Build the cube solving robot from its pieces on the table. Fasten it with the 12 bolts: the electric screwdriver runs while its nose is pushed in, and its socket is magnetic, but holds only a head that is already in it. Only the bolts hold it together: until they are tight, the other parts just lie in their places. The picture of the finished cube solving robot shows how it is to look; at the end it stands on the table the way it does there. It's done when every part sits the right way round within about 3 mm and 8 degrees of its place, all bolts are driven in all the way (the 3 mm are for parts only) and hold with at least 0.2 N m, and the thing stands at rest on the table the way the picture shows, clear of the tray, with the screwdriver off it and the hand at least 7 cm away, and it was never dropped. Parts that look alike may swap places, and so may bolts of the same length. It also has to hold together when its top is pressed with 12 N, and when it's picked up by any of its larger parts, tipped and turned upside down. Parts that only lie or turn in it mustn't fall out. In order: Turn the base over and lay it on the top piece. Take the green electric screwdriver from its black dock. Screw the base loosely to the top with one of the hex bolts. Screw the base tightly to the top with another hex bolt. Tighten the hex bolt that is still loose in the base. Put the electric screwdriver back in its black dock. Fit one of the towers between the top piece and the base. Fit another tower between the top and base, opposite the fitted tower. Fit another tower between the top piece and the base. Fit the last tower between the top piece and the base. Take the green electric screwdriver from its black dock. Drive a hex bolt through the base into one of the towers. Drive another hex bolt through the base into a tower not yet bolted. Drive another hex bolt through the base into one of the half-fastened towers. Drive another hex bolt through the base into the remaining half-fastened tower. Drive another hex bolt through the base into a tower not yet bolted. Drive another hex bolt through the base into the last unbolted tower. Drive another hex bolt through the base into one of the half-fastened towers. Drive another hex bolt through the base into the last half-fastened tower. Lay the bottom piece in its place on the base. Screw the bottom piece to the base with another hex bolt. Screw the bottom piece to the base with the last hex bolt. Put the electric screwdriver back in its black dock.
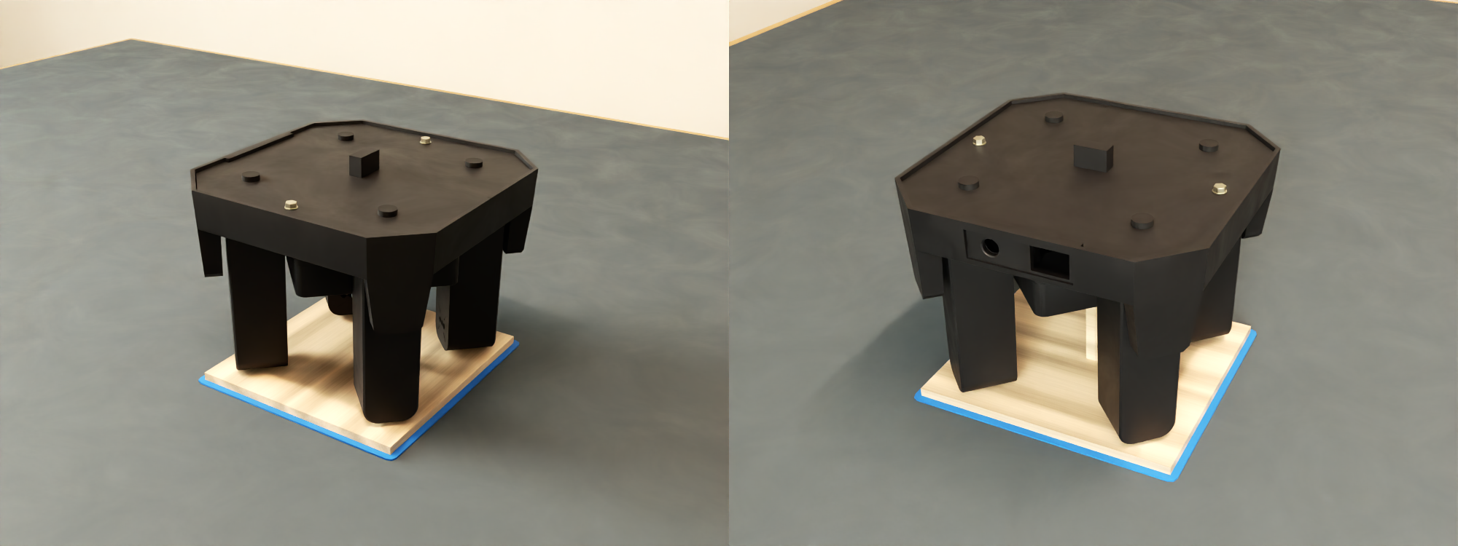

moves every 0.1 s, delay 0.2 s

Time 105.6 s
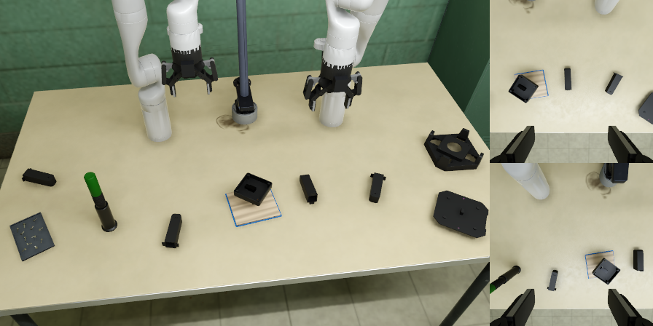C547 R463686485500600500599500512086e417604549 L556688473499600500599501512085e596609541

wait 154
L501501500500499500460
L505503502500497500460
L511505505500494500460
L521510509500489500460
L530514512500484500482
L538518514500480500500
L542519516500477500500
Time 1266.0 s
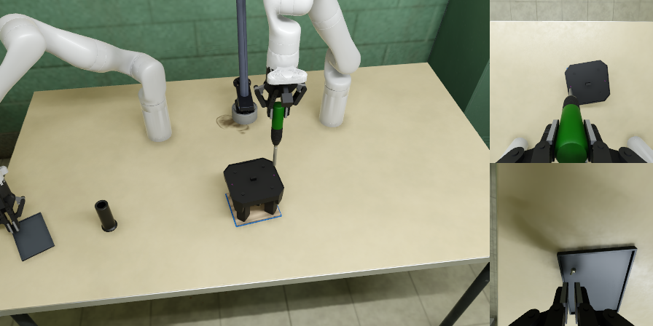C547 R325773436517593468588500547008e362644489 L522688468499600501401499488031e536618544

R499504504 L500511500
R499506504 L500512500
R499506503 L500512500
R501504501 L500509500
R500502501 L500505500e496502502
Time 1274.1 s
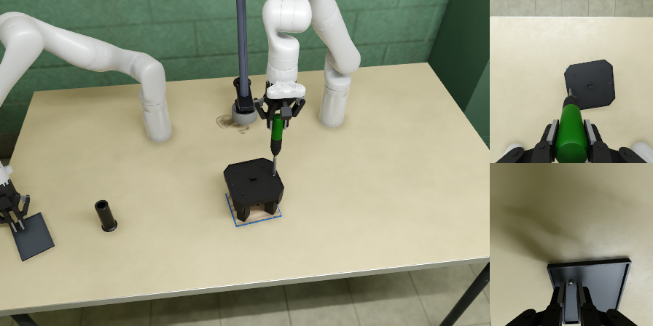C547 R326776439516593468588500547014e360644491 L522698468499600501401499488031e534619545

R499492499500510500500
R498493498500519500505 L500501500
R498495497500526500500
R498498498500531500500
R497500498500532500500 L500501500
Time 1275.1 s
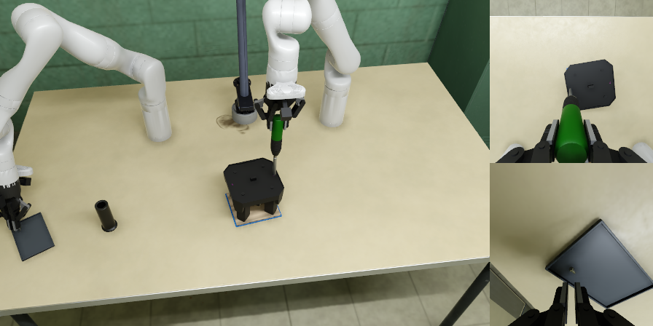C547 R324772437492593465597500477008e375636487 L522698468499600501401499488031e533619544

R501500500500501501500
R499500501
hold
R499500500
hold
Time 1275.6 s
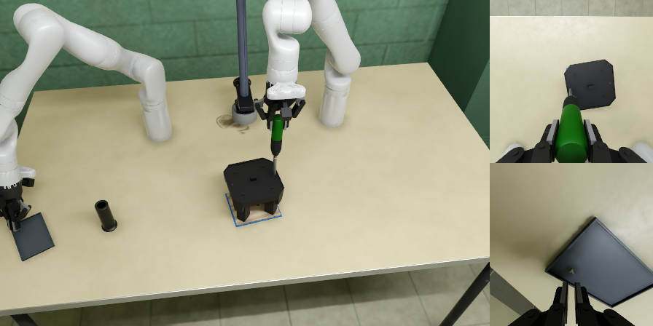C547 R324773437489593466596500472008e377636486 L522698468499600501401499488031e534619544

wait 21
R500500500500497500500
R501501500500494500500 L499500499
R501502500500487500500
R503503500500478499500 L499500499
R502503501500474499500
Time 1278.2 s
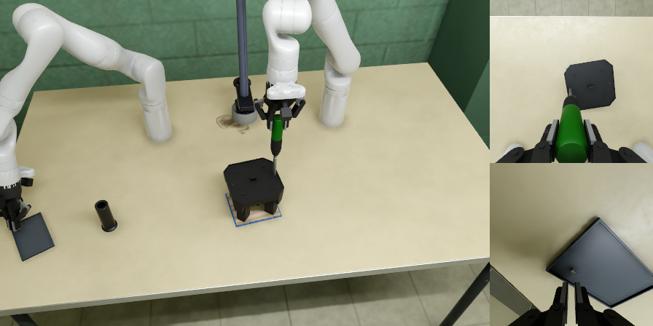C547 R324773437490593465597501476008e376636486 L522698468499600501401499488031e533620544

R503504501500473500500
R503504500500477500500
R502505500500484500500 L500500501
R501505500500491499500 L500500502
R501503500
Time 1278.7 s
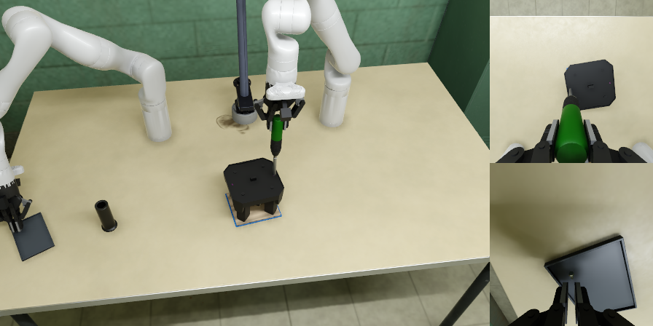C547 R326774437506593465598501519008e366640490 L522698468499600502401500488031e533620544

R500502500 L500500499
R501502500500500500500 L501500498
R500502500 L501500498
R499501500
R500501500
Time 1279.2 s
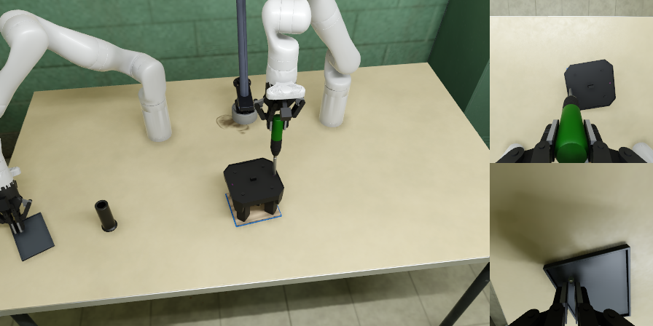C547 R326776437510593466596500527008e364642489 L522698468499600502401499488031e533620544

R500501500 L500500500
L500500501
R500501500500500500492
hold
hold
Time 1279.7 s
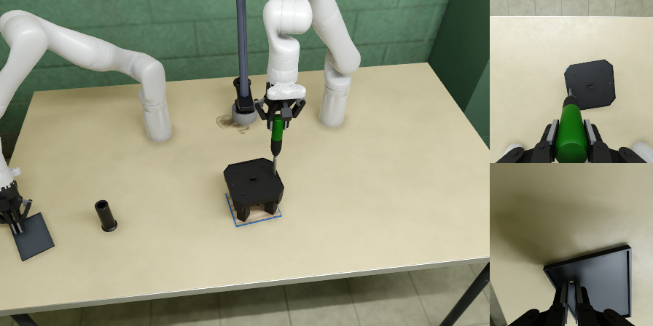C547 R326776437510593465596500527008e364642489 L522698468499600501401499488031e534619544

hold
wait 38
R500499500 L499501500
R500495500 L499503500
R501487499500501500500 L499504500
R503479499501502501500 L500504500
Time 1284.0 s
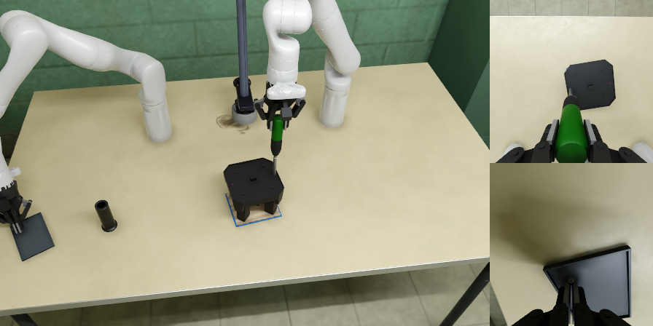C547 R326776438510593466596500527002e364642489 L522698468499600501401499488031e534619544

R509473501504505501500 L500504500
R515469504507509501500 L500504500
R522467506509512501500e555480485 L500504500
R527470509510514501500e566486477
R531473510511516501500e569492476
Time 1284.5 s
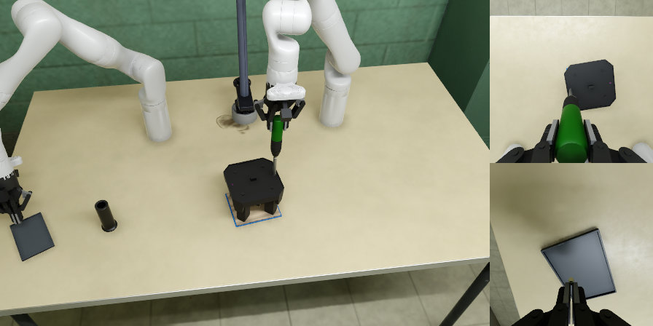C547 R331763439505595471599500517002e375634490 L522699468499600501401499488031e533619544

R535475511512517500500e567498478
R538477512513517499500e566504479
R539480512512516498500e559508482
R539484513512516498500
R539487514512516497500
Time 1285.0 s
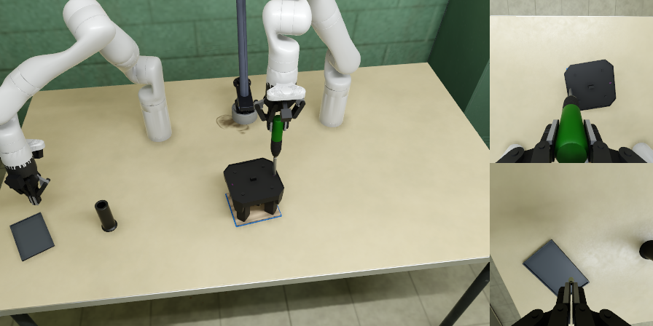C547 R349749445499599489599500487002e410630480 L522699468499600501401499488031e533620544

R542488514512516496500
R545490514512517495500
R547493515512518495500e528507496
R548496517512518494500
R551500517512519492500 L500502500
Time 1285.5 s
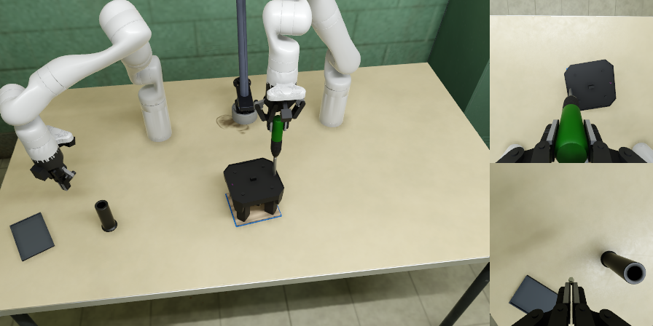C547 R371742453504600509591500458002e430631479 L522699468499600501401499488031e533620544

R553504517511520491500 L500501500
R552508517511520490500e513510493 L500500500
R549510516510520490500 L500499500
R549514516509520489500
R550517516508520488500e504511490
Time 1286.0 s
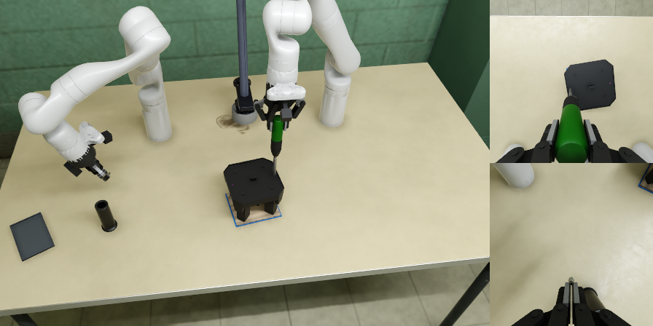C547 R397744462523594524570501429002e441635478 L522699468499600501401499488031e534619544

R548521515507520488500
R546524514506520488500
R544528513505520487500e493518482
R542531512504520487500
R535530510503519488500e486526476
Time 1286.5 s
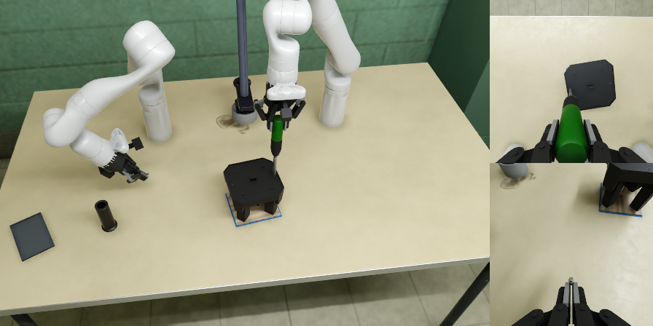C547 R423754471551583523540501408002e444641473 L522699468499600501401499488031e534619544

R527526508502516490500
R519520505501511493500
R512513503500508495500
R505506501
hold
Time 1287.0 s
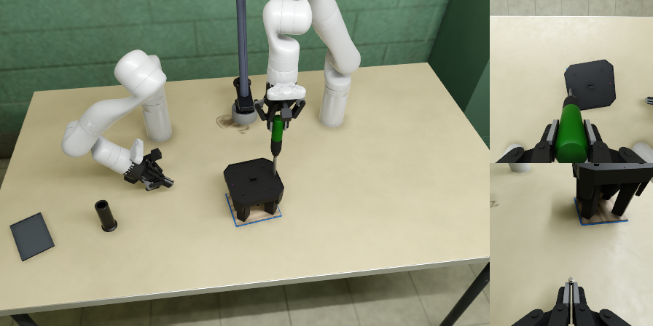C547 R439768475569571511514501401002e438653462 L522699468499600501401499488031e534619544

R500501500
hold
hold
hold
hold
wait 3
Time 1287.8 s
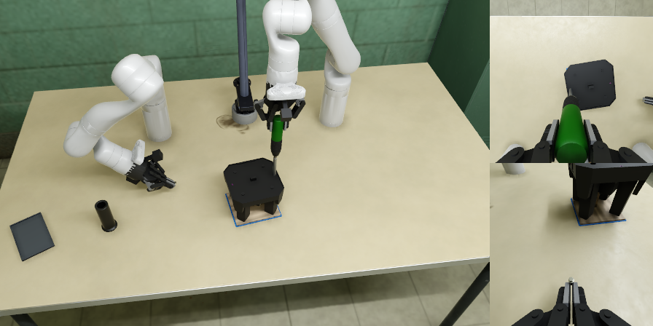C547 R440769475570571509512500401002e436655460 L522699468499600501401499488031e534619544

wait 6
L500501500
L500503500
L500505500
L500505500
hold
L500505500
hold
hold
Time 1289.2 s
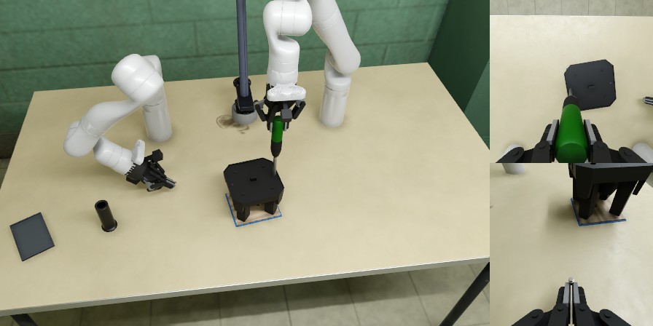C547 R440769475570571509512500401002e436655460 L522700468499600501401499488031e534619544

hold
L499504501
hold
hold
L500504500
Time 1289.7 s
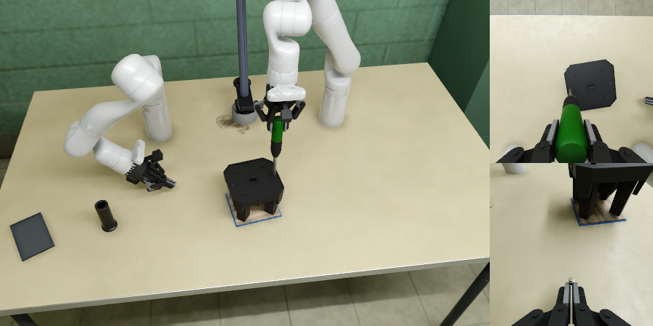C547 R440769475570571509512500401002e436655460 L522700468499600501401499488031e534619544

hold
L500505500
hold
hold
hold
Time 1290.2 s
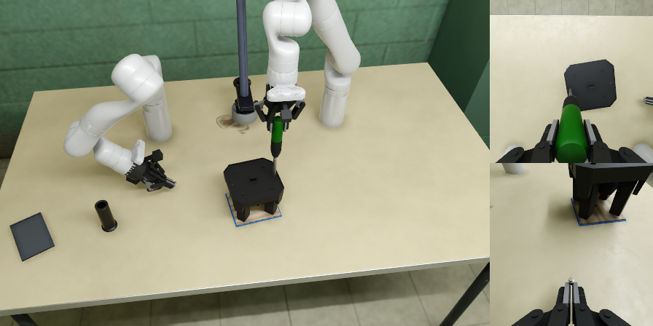C547 R440769475570571509512500401002e436655460 L522700468499600501401499488031e534619545

hold
hold
hold
hold
hold
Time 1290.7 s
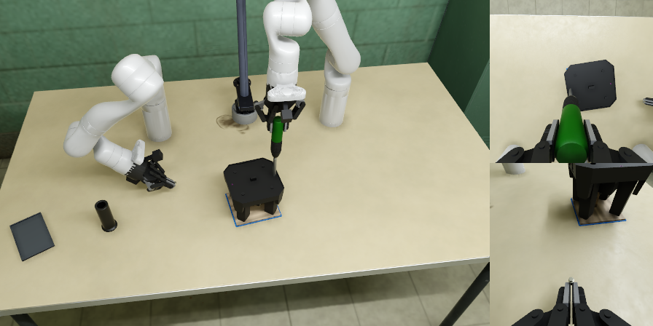C547 R440769475570571509512500401002e436655460 L522700468499600501401499488031e534619545

hold
L499502500
L499500500
L499499500
L500499500
hold
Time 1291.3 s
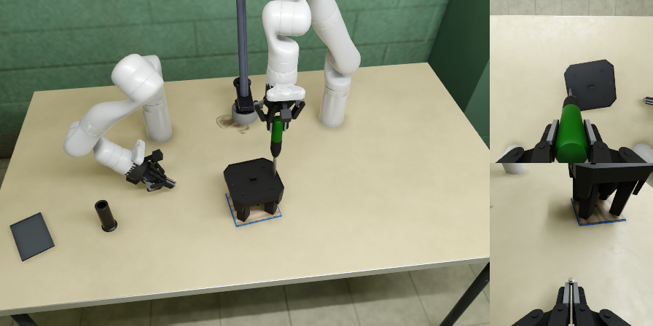C547 R440769475570571509512500401002e436655460 L522700468499600501401499488031e533619544

hold
hold
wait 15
L500500500500499500500
L500499500500497500500
L500499500500495500500
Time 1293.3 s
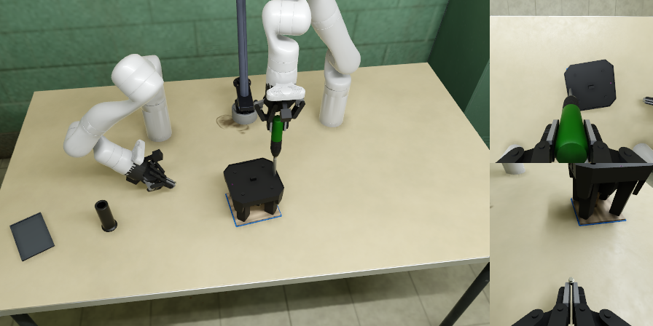C547 R440769475570571509512500401002e436655460 L522699468499600501401499488031e534619544

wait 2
L500498500
L500497500
L500496500
L500495500
L500495500
